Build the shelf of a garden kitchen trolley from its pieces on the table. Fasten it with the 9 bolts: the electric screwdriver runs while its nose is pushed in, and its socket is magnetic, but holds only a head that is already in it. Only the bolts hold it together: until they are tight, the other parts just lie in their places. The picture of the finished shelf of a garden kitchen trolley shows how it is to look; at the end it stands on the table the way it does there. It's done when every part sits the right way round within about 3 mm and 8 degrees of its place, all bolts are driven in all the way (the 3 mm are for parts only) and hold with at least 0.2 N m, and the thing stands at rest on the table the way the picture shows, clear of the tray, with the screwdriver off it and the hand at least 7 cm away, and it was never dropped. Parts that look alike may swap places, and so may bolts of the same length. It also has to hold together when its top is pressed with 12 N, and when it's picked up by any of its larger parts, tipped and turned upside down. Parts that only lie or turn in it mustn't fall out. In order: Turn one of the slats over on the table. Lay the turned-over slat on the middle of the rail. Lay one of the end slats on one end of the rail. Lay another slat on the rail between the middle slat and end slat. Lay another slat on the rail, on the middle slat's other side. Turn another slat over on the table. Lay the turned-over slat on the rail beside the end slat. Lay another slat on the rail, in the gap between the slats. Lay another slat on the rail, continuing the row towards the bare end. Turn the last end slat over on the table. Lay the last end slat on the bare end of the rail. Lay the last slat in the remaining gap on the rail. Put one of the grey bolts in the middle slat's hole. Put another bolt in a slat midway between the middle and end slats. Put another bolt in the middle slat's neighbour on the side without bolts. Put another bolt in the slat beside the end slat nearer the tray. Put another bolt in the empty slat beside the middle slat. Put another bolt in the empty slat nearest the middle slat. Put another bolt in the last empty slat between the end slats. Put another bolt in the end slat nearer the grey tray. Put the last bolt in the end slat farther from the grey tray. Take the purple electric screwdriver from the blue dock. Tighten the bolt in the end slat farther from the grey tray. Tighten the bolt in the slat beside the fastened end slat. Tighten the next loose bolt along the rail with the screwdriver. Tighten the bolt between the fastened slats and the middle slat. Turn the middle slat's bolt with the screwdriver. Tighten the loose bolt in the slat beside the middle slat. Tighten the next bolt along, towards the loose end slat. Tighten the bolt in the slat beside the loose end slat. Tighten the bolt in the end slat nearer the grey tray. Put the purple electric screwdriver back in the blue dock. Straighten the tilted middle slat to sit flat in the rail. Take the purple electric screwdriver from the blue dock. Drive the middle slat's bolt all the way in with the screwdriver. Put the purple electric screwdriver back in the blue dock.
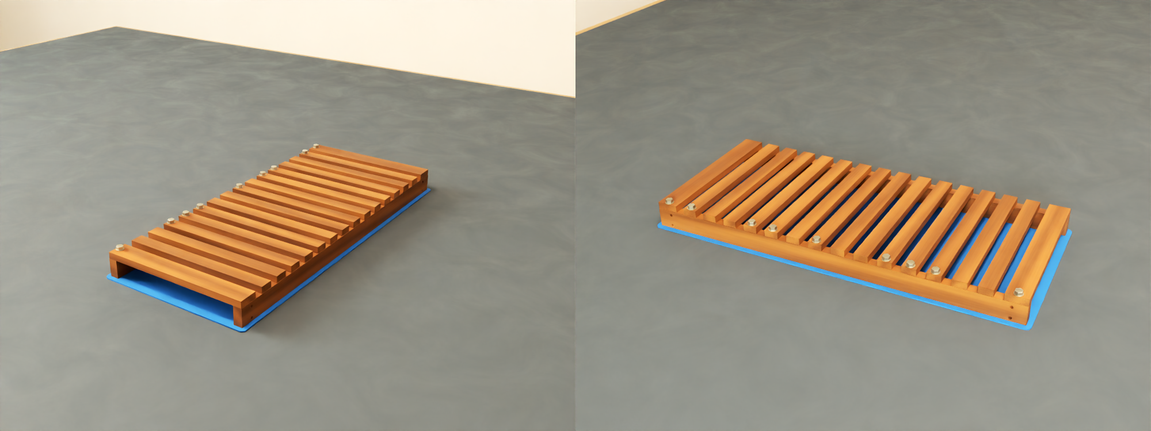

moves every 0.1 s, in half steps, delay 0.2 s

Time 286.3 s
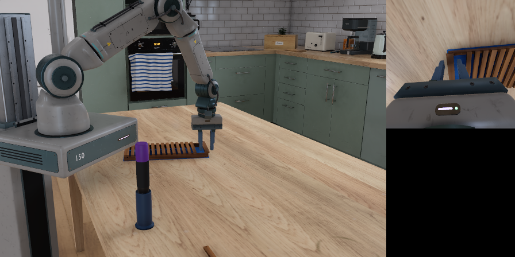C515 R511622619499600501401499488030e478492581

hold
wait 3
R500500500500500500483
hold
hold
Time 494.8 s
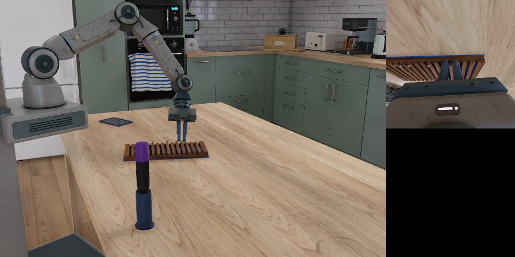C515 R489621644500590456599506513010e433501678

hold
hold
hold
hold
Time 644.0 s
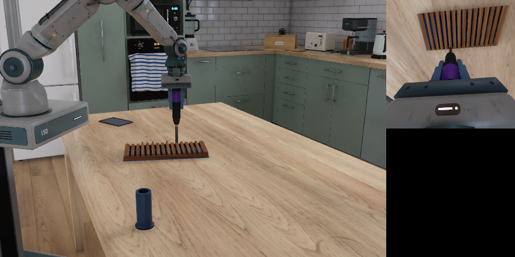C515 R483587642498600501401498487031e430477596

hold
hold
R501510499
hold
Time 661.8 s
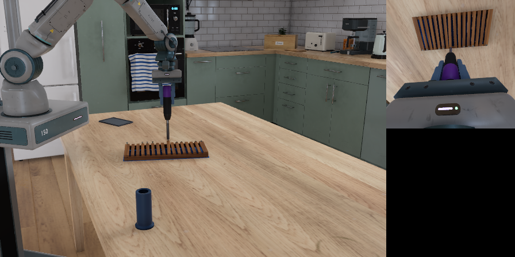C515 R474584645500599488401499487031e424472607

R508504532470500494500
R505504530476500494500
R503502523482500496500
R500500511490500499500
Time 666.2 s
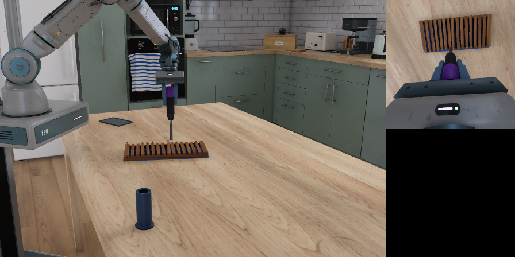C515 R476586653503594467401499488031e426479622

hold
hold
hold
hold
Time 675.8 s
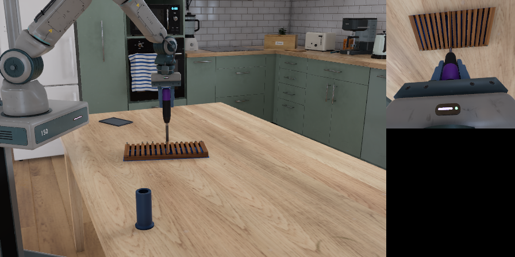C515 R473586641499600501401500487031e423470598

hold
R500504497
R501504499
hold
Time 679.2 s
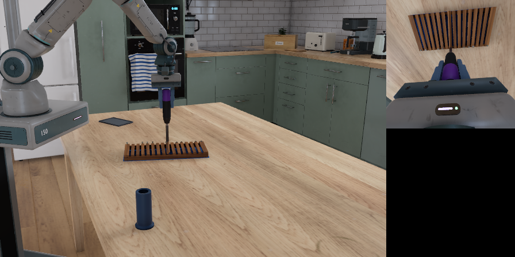C515 R473585641500600501401500487031e423469597

hold
hold
R499504499
hold
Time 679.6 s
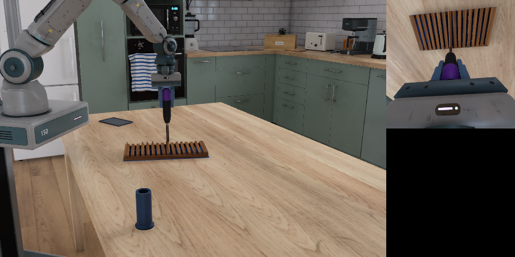C515 R473585640500600502401500487031e423470597

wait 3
R499500499
R499498499
R499494499
R500490500497500503500
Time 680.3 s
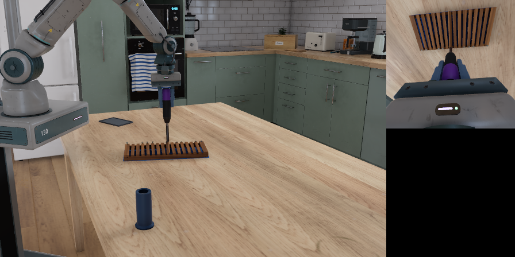C515 R473585640500600502401500487031e422469597

R502484504496500502500
R503484511490500499500
R505492521482500496500
R505502532474500495500
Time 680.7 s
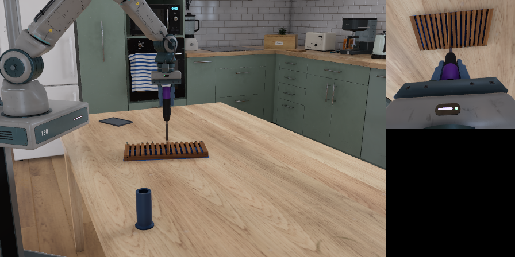C515 R473583641499600498401498487031e422469599

R508508538470500497500
R508508538470500497500
R509506537469500495500
R507504534472500495500
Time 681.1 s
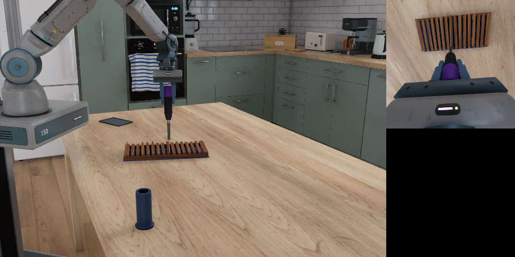C515 R475584648501597478401498487031e424474613

R505504527479500496500
R503504517486500498500
hold
hold
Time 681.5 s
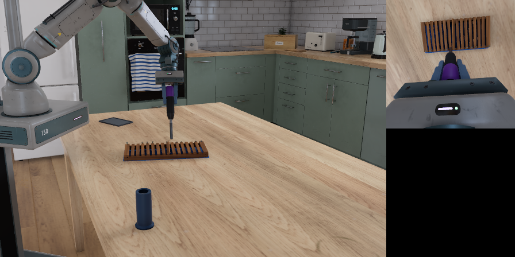C515 R476586654503592462401498488031e426480625

R499496499499500499500
hold
hold
hold
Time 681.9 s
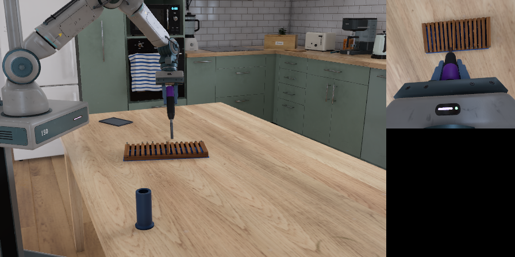C515 R476585655504592461401499488031e426480626

hold
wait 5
R492500503
R482502508
R476502511
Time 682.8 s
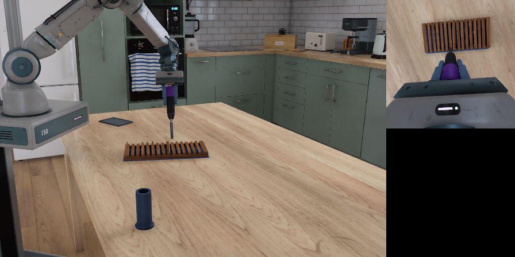C515 R476586654504592461401499488031e426480626

R476500511500500503500
R483502506
R493506502500500500500
R499506499
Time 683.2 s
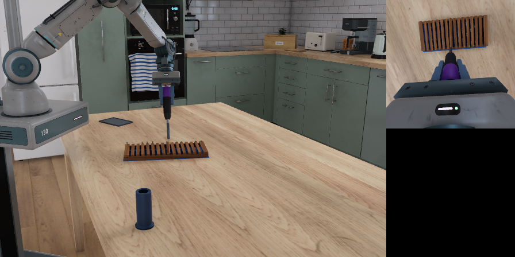C515 R472586657503592461401498488031e424479627

R499504499
R500502497
R501500496
R501500493
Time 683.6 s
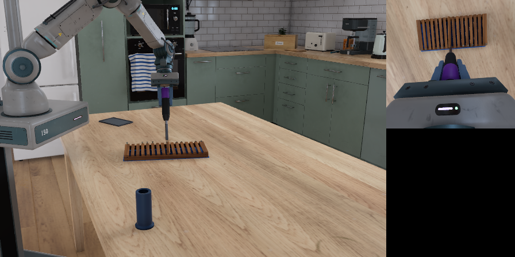C515 R471588656503592461401498488031e425480627

R501498490
R501498490
hold
R500494486510500501500
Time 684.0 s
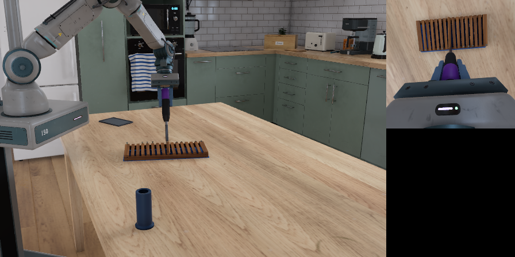C515 R472588655503592461401498488031e425479626

R502488469527500504500
R503484456537500505500
R505486455538500506500
R505490457536500506500
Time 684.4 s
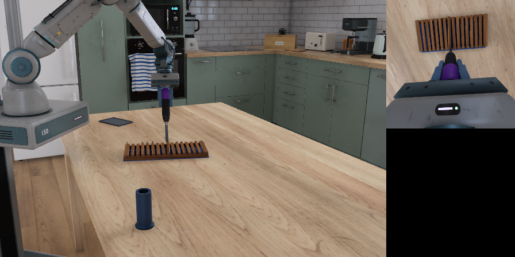C515 R472587650502596473401498488031e424474615

R505494457537500505500
R503496467527500504500
hold
hold
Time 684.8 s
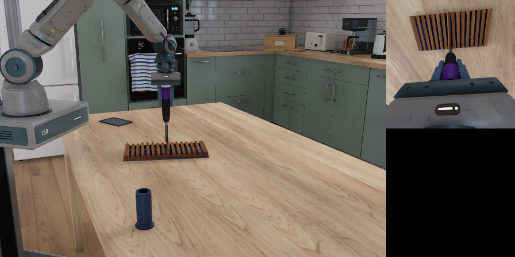C515 R473585641499600499401499487031e423470598

hold
hold
R500500497
hold
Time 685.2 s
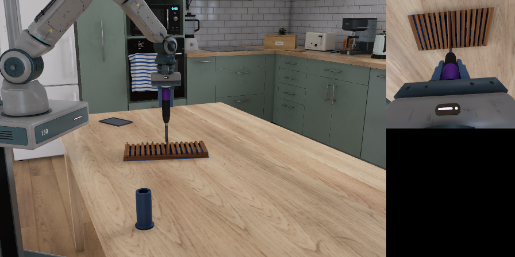C515 R473585641498600501401498487031e423470598

hold
hold
R500500500
R500502500
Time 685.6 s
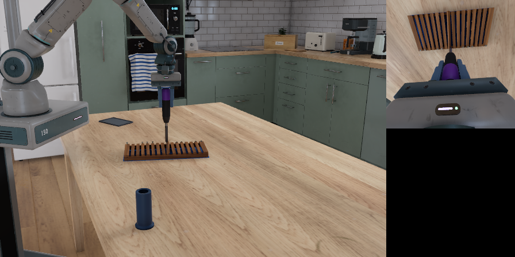C515 R473585640498600501401498487031e423470597

R500506500
R501508499
R500508500
R500508500
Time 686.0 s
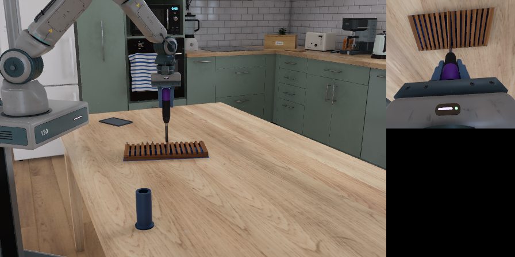C515 R473586640498600501401498487031e423470598

hold
R500508500
hold
R499506499
R499506499
hold
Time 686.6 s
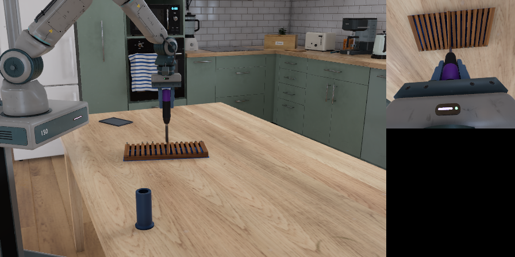C515 R473586640498600501401498487031e424470598

hold
R500508500
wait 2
R500508500
hold
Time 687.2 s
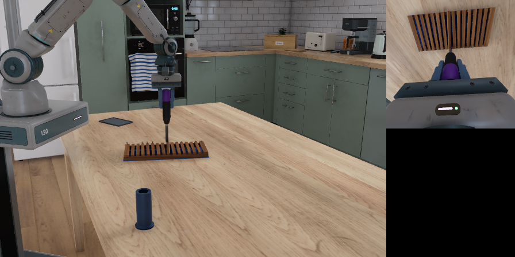C515 R473586640498600501401498487031e424470598

hold
R500510500
hold
R499508499
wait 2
R500510500
hold
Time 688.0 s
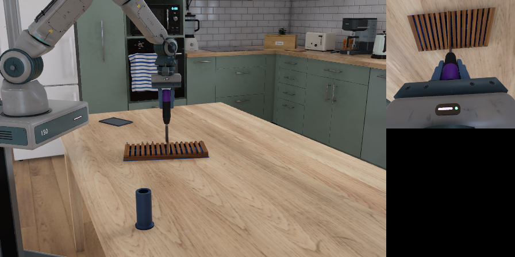C515 R473586640498600501401498487031e424470598

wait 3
R499512501
hold
hold
R500512500
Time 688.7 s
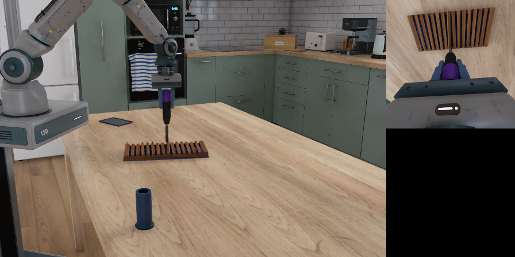C515 R473586640498600501401498487031e424471598

R500514500
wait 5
R500516500
hold
R501500501
R500500500
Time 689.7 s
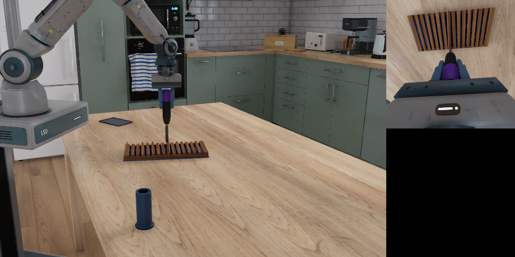C515 R473586640498600501401498487031e424471598

R500502500
hold
hold
hold
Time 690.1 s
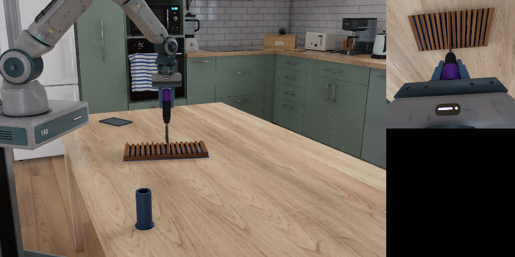C515 R473586640498600501401498487031e424470598

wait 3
R500506500501500499500
hold
hold
R503506500
hold
R501504501
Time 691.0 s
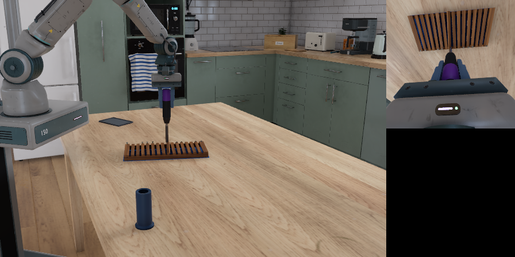C515 R473586640498600501401498487031e424470598

R500504503
R497506503
R496506502
R496504502
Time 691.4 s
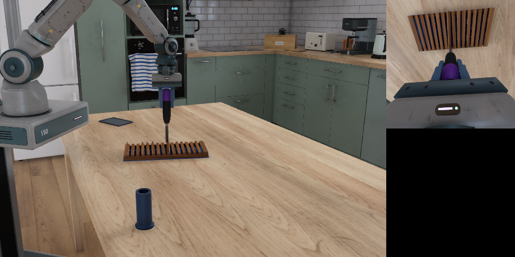C515 R473586640498600500401498487031e424470598

R497504500
R497504497
hold
R501506499
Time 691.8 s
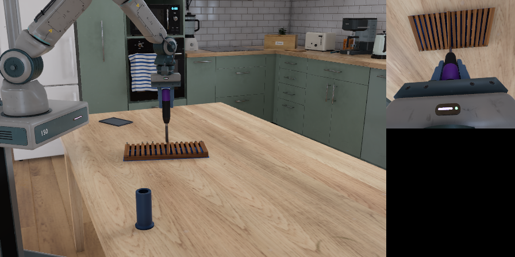C515 R473586640499600501401499487031e423470598

hold
R501506501
hold
hold
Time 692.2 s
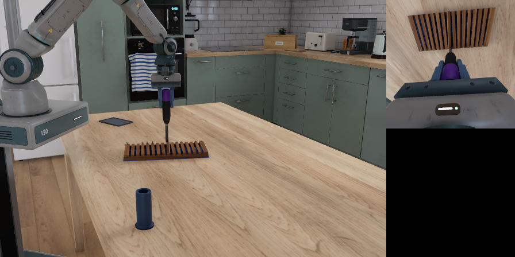C515 R473586640498600501401499487031e423470597

R500508500
hold
hold
hold
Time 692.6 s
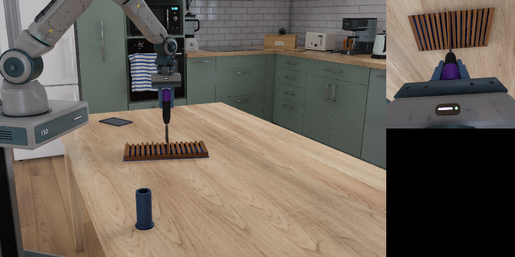C515 R473586640498600501401499487031e423470598

hold
R499508501
hold
hold
hold
R500508500
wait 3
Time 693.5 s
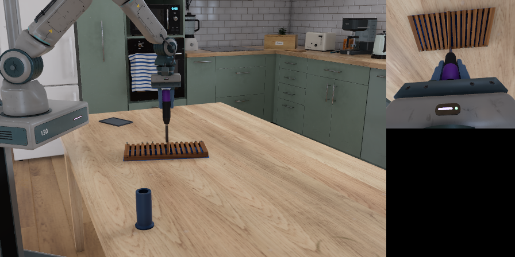C515 R473586640498600501401499487031e424470598

hold
R500510500
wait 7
R500510500
hold
R500512500
hold
hold
hold
R500514500
hold
R501500501500500500500
R500500500
R500502500
hold
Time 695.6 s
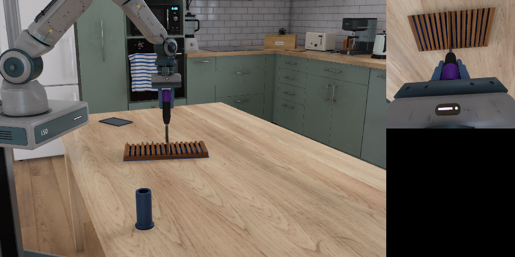C515 R473586640498600501401498487031e423470598

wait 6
R500504500
R500502500
R500498500
R500494500
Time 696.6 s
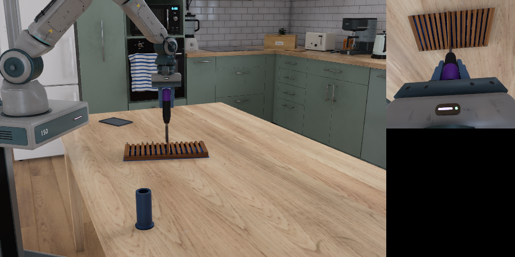C515 R473586640498600501401498487031e423470598

R500490500
R499484501
R499484504497500500500
R503488511490500499500
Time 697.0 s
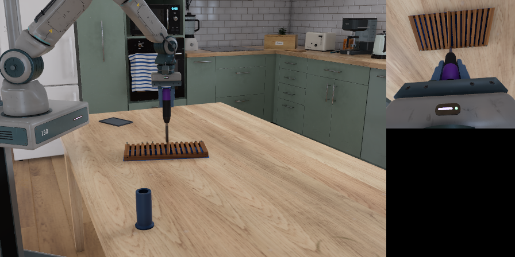C515 R473584640498600501401498487031e422469597

R506496520483500498500
R505500530476500496500
R507504534473500496500
R508506535472500495500
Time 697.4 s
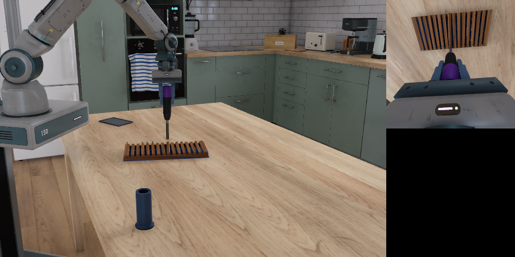C515 R474583643499600492401498487031e423470605

R507508534472500495500
R505508532473500496500
R505506527476500496500
R505502521482500496500
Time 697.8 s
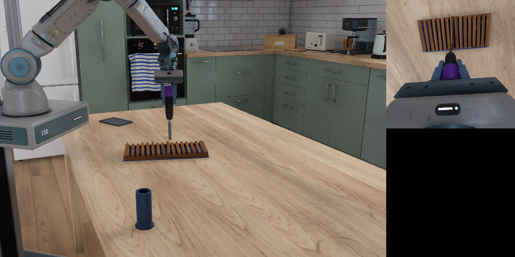C515 R475585651502596471401498488031e425477619

R502500513490498499500
R500498506
R500498500499500499500
hold
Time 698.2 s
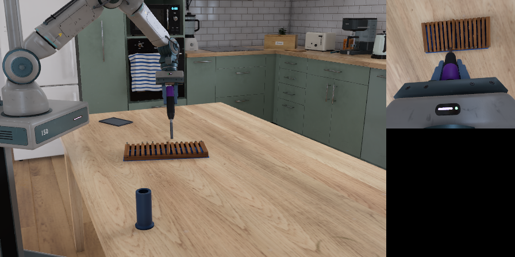C515 R476586655503592461401498487031e426481626

hold
hold
hold
hold
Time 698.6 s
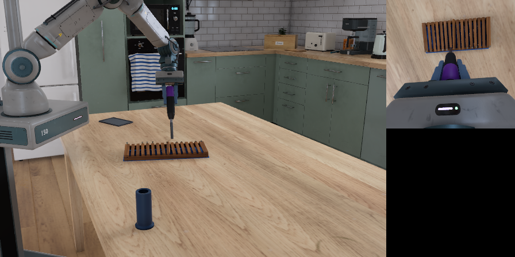C515 R476586655504592461401499488031e426481626

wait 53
R499498499
R489498497
R474496495
R450496494
R436496492
